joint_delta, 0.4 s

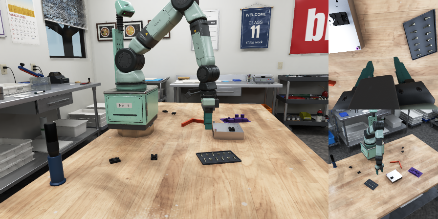R joints 5 43 -10 123 28 15 -46, 381 -121 93, 1 0 -100, 12 -99 0, 56. Camera 391 -1065 372, -21 95 -22, 98 21 -2

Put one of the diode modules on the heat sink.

R680478551580447435379500
